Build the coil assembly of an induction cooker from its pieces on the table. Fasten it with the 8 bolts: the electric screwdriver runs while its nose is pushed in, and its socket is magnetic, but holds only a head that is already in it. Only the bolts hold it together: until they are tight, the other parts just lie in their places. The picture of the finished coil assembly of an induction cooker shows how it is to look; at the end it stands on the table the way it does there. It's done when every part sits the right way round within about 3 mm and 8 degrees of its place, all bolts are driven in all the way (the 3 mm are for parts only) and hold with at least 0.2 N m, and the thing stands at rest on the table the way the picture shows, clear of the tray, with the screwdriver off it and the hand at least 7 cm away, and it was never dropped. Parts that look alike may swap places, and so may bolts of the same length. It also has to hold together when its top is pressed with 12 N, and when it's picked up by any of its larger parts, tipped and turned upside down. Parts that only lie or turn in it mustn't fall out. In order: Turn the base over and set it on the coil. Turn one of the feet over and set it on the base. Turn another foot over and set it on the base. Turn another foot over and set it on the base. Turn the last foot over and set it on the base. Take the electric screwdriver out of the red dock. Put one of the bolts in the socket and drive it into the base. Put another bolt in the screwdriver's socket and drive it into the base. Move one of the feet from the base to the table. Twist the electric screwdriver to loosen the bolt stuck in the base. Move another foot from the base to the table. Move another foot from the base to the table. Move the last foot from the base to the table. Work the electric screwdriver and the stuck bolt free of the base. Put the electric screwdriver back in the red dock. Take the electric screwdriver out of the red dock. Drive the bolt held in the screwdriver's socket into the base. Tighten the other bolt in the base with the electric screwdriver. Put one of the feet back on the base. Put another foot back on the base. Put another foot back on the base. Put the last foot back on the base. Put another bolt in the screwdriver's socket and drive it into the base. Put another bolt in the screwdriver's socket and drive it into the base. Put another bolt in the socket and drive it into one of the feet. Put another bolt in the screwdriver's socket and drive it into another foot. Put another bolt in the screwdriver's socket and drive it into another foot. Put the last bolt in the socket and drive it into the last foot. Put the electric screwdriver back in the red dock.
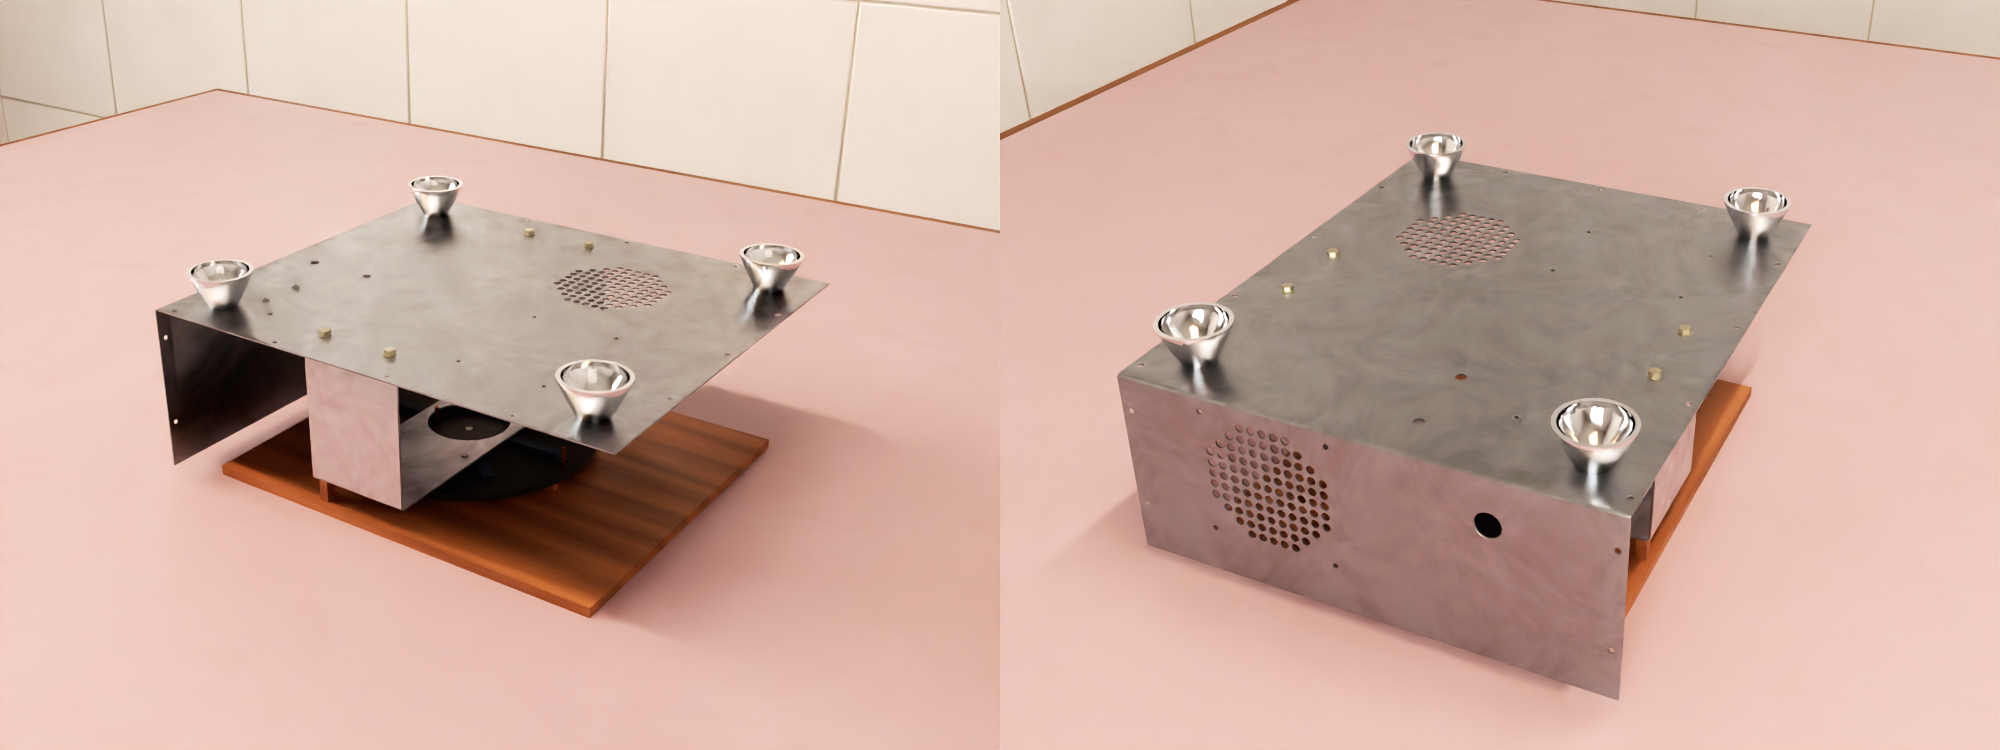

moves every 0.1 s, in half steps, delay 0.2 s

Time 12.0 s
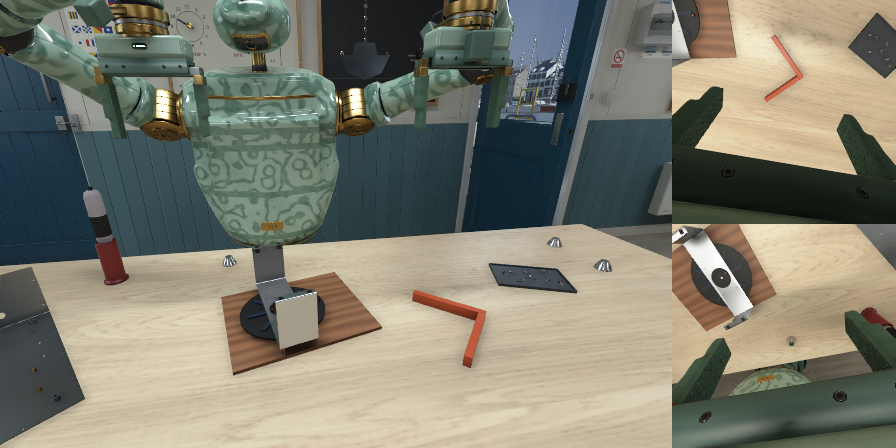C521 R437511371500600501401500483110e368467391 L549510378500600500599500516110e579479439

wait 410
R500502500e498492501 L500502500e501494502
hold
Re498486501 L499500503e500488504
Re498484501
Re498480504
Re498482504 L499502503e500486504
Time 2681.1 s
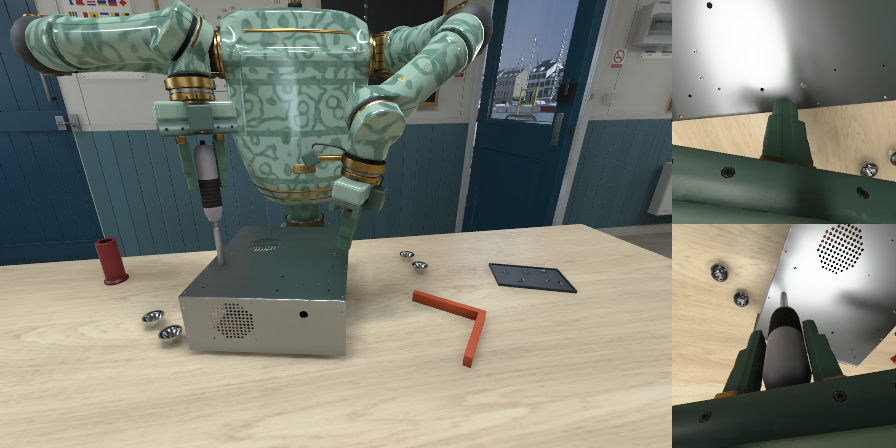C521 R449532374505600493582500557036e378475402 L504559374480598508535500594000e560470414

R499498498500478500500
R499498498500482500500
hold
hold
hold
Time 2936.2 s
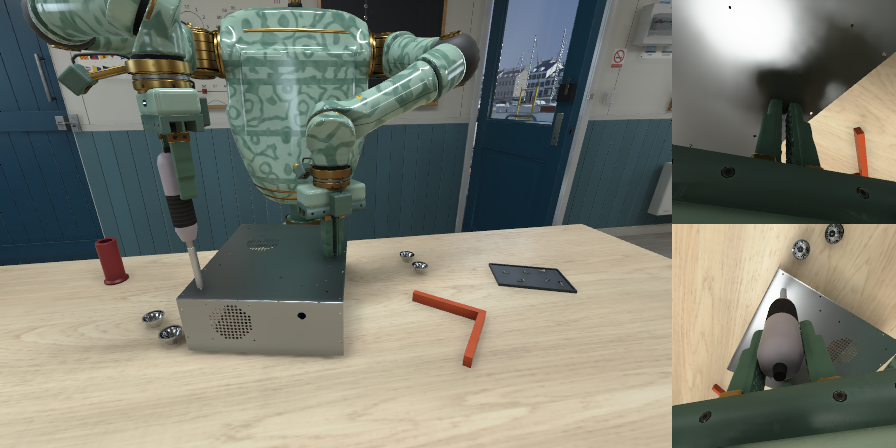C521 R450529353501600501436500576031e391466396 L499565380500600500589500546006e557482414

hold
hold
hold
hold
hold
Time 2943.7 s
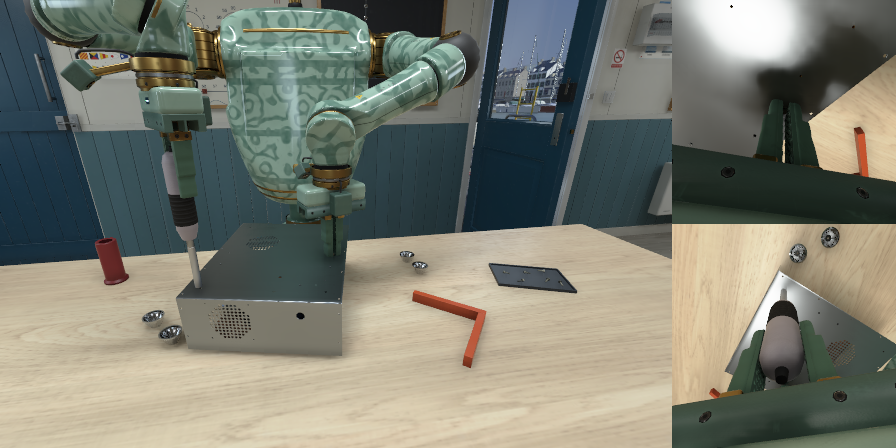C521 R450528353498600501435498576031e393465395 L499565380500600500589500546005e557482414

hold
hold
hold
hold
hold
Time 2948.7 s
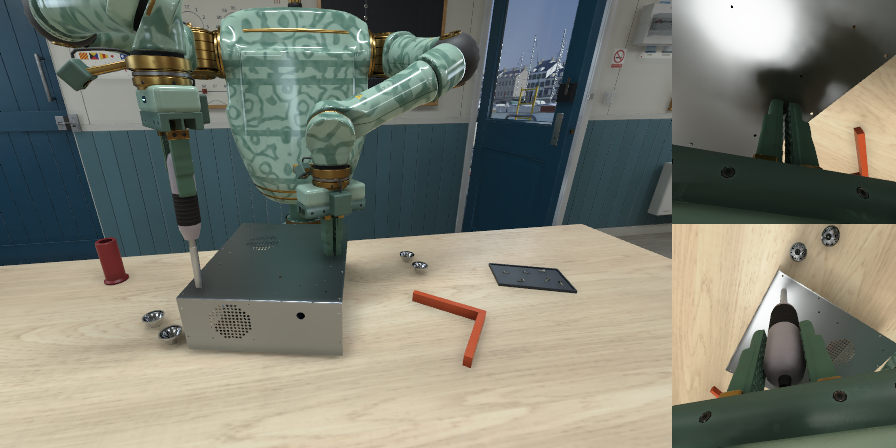C521 R450528353499600501436498576031e393465395 L499565380500600500589500546005e557482414

hold
hold
hold
hold
hold
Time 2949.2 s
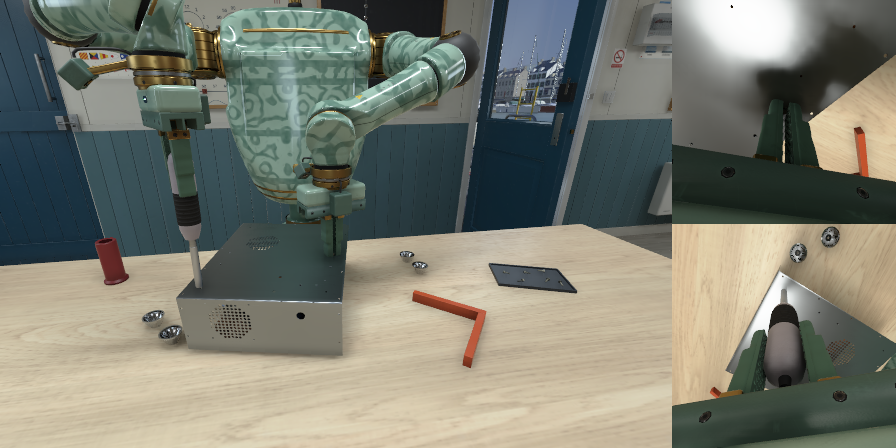C521 R450528353498600501435498576031e393465395 L499565380500600500589500546005e557482414

hold
hold
hold
hold
hold
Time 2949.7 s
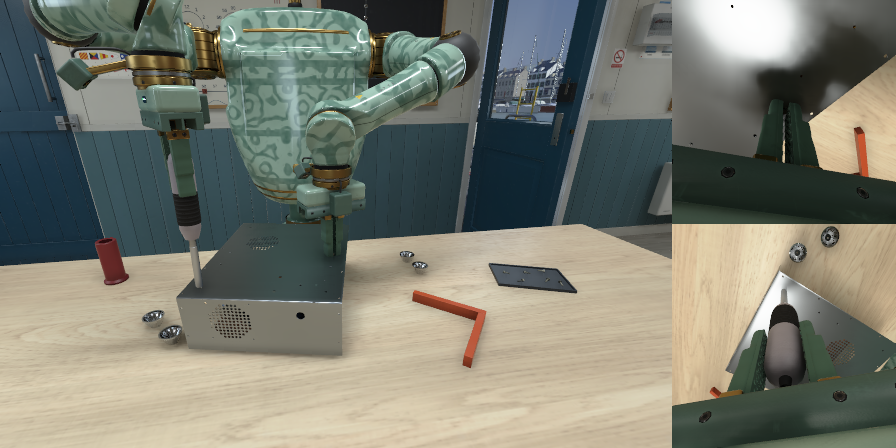C521 R449528353498600501436498576031e393465395 L499565380500600500589500546005e557482414

hold
hold
hold
hold
hold
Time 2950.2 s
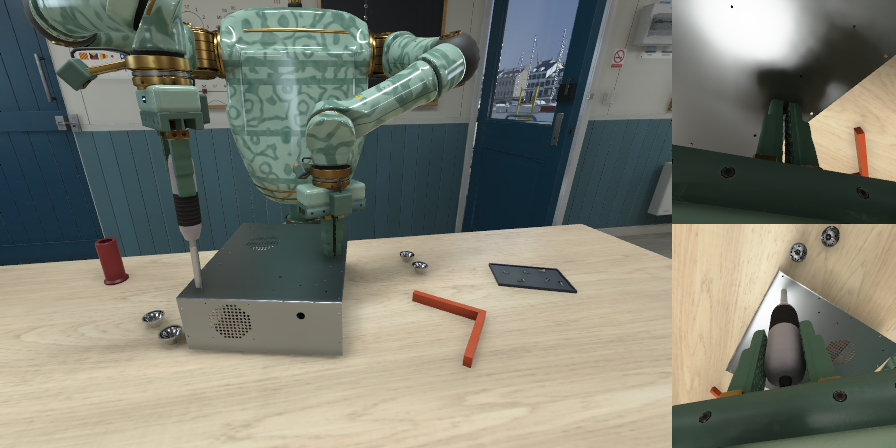C521 R450528353498600501436498576031e393465395 L499565380500600500589500546005e557482414

hold
hold
hold
hold
hold
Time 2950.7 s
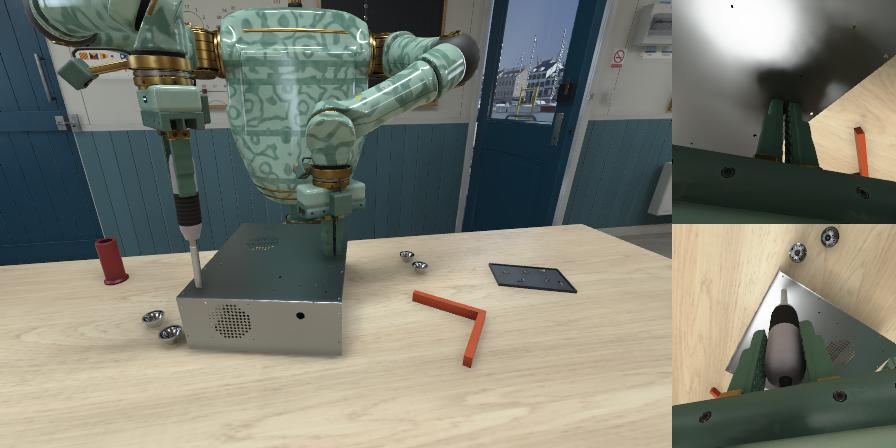C521 R450528353498600501436498576031e393465395 L499565380500600499589500546005e557482414

hold
hold
hold
R501504502
hold
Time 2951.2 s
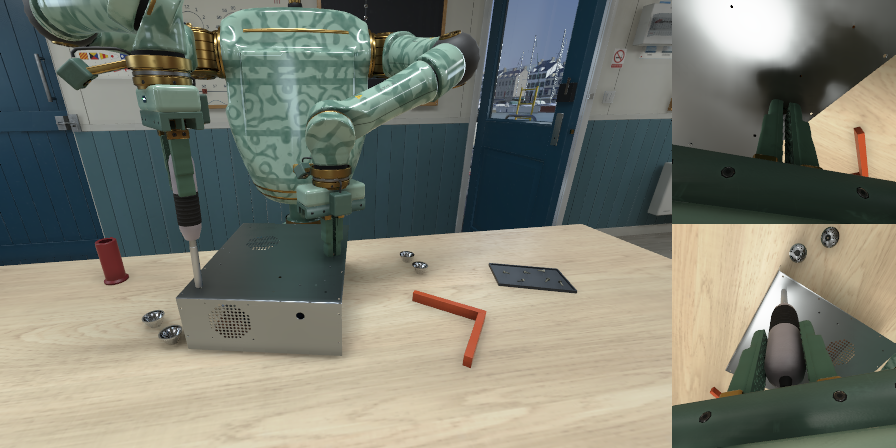C521 R449528353498600501436498576031e393465395 L499565380500600500589500546005e557482414

hold
hold
hold
hold
hold
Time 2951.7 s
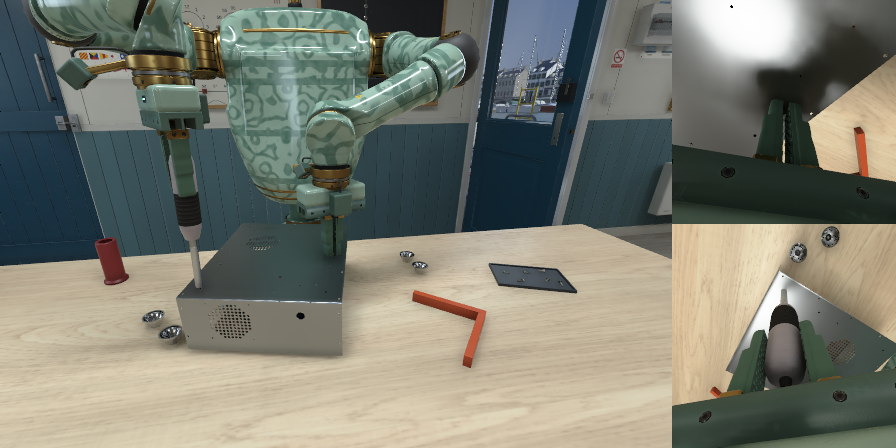C521 R449528353499600501436498576031e393465395 L499565380500600500589500547005e557482414

hold
hold
hold
hold
hold
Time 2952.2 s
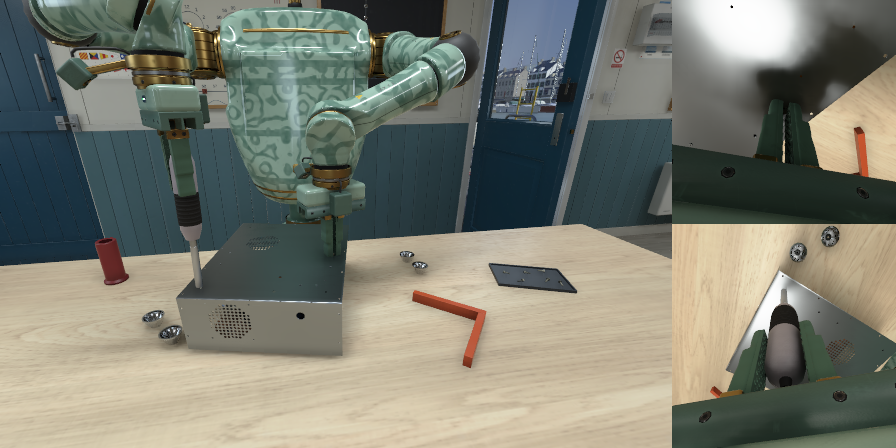C521 R449528353499600502436498576031e392465395 L499565380500600500589500546005e557482414

R501506502
R501504502
R500504500
hold
hold
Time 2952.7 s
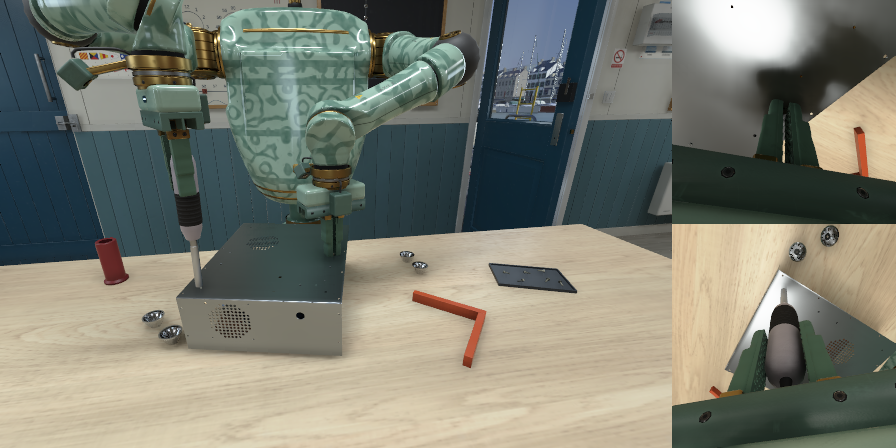C521 R449528353499600502436498576031e393465395 L499565380500600500589500546005e557482414

hold
hold
hold
hold
hold
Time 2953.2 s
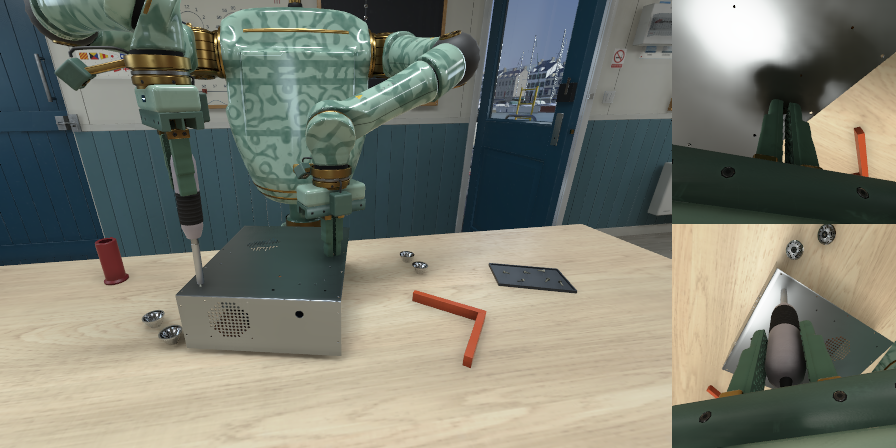C521 R449527353500600505435496576031e393465395 L499565380500600500589500546005e557482414

hold
hold
hold
hold
hold
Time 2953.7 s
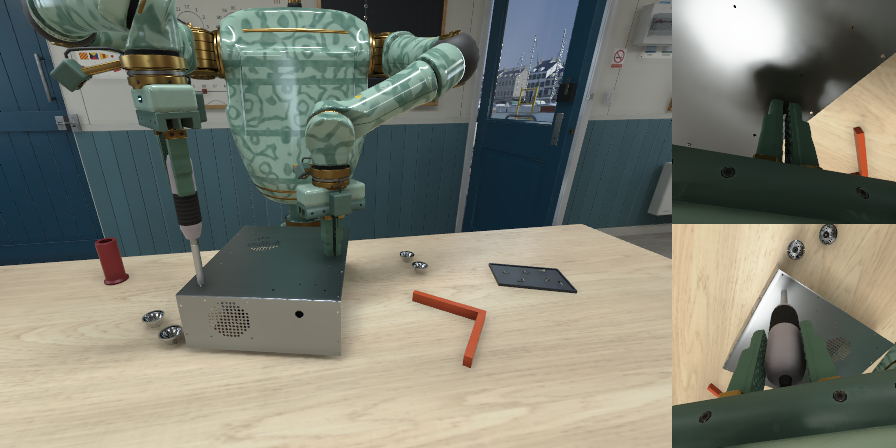C521 R449528353501600504435497576031e392465395 L499565380500600500589500546005e557482414

hold
hold
hold
hold
hold
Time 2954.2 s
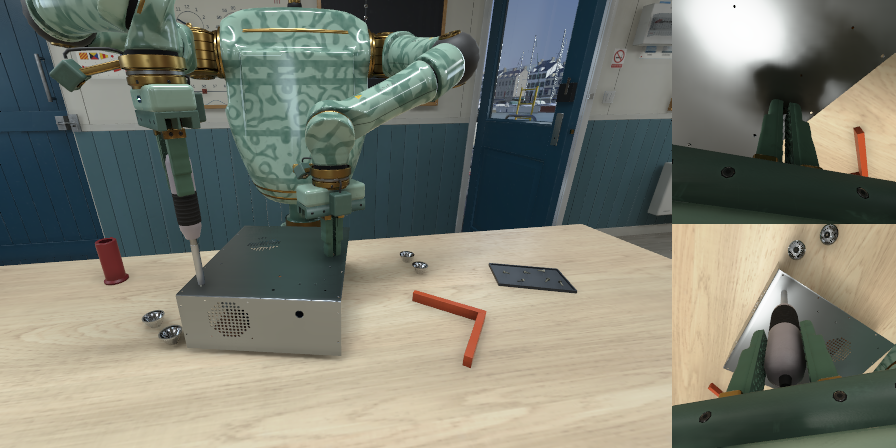C521 R449528353501600504435498576031e392466395 L499565380500600499589500546005e557482414

hold
hold
hold
hold
hold
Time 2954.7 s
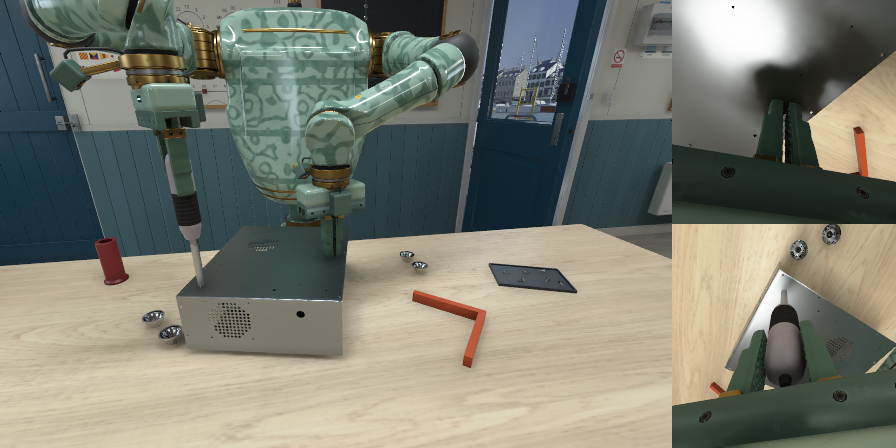C521 R449527353502600502435499576032e391466396 L499565380500600499589500546005e557482414

hold
hold
hold
hold
hold
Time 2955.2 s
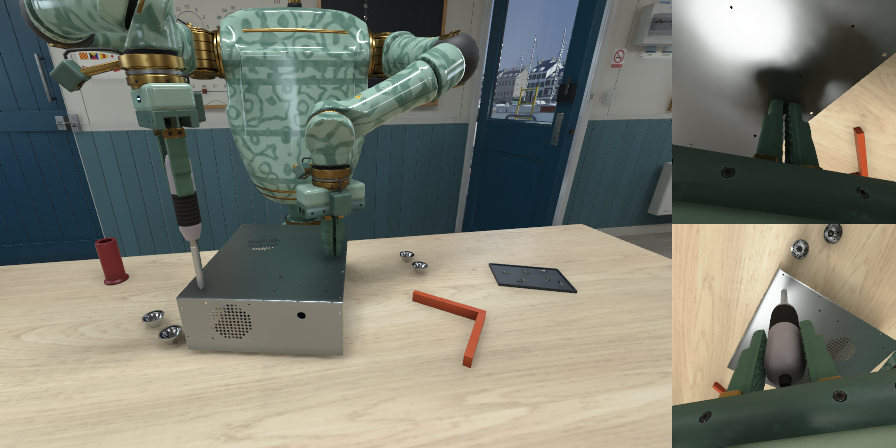C521 R449528353502600502436500576031e391466396 L499565380500600500589500546005e557482414

hold
hold
hold
hold
hold
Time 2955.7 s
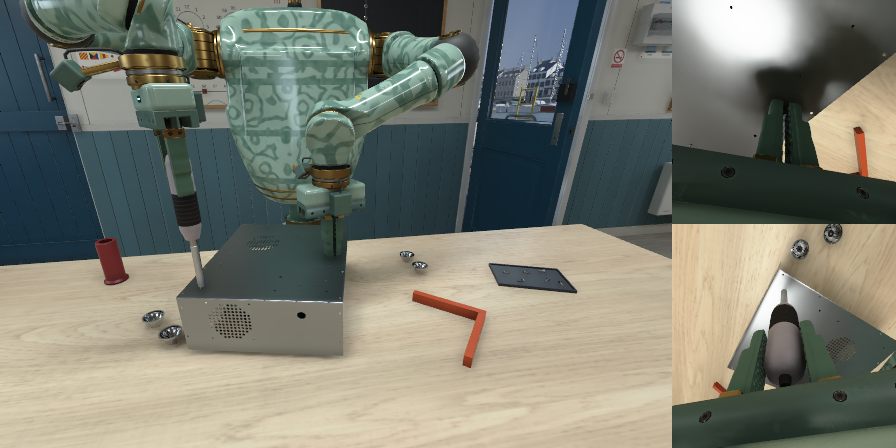C521 R449528353502600502436500576031e391466396 L499565380500600500589500546005e557482414

hold
hold
hold
hold
hold
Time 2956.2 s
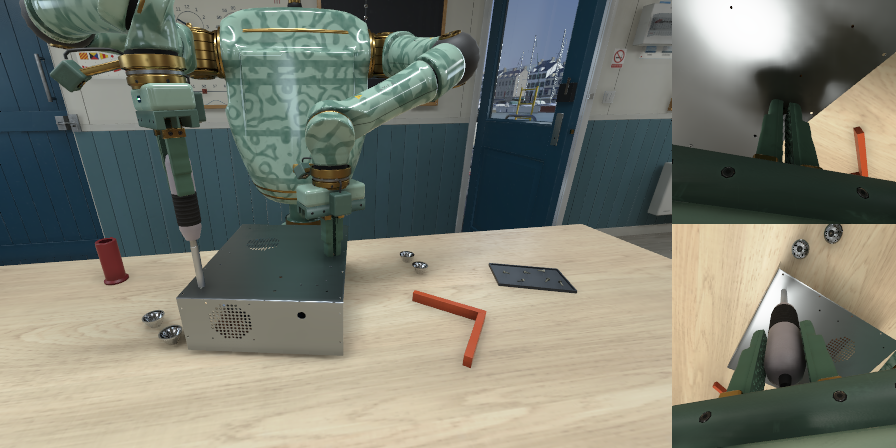C521 R449528353502600502435500576031e391466396 L499565380500600500589500546005e557482414

hold
hold
hold
hold
hold
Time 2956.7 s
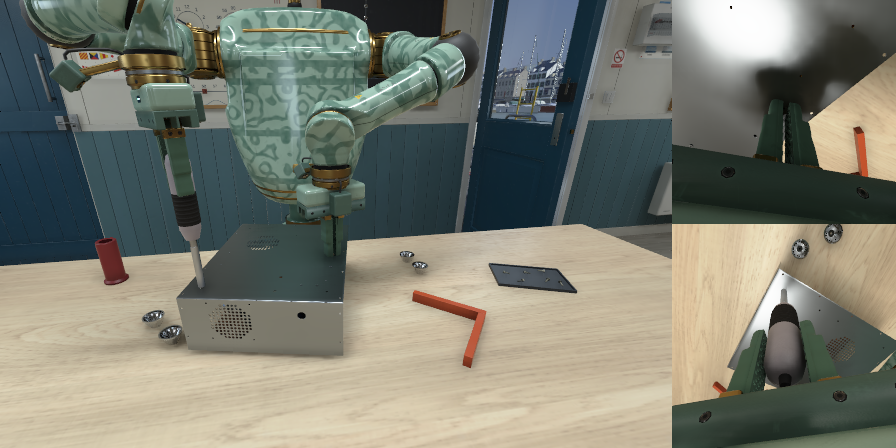C521 R449528353502600502436500576031e391466396 L499565380500600500589500546005e557482414

hold
hold
hold
hold
hold
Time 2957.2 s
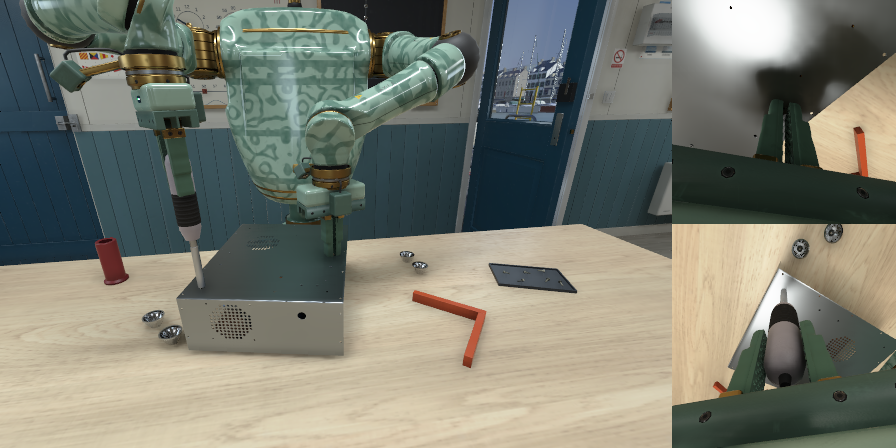C521 R449528353502600502436500576031e391466396 L499565380500600500589500546005e557482414

hold
hold
hold
hold
hold
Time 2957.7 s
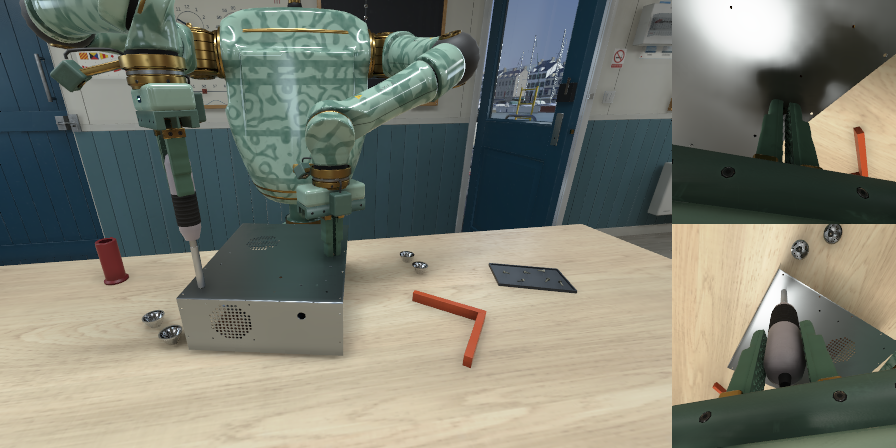C521 R449528353502600502436500577031e391466396 L499565380500600500589500546005e557482414

hold
hold
hold
hold
hold
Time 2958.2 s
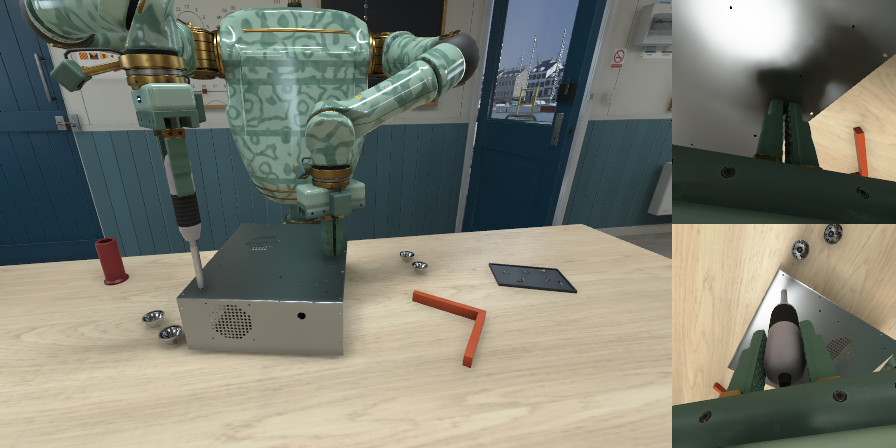C521 R449528353502600501436500577031e391466396 L499565380500600500589500546005e557482414

hold
hold
hold
hold
hold
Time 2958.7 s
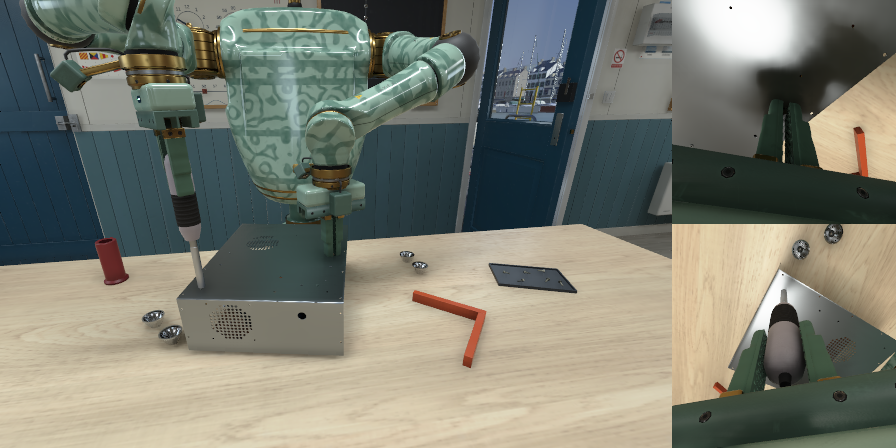C521 R449528353502600501436500577031e391466396 L499565380500600500589500546005e557482414

hold
hold
hold
hold
hold
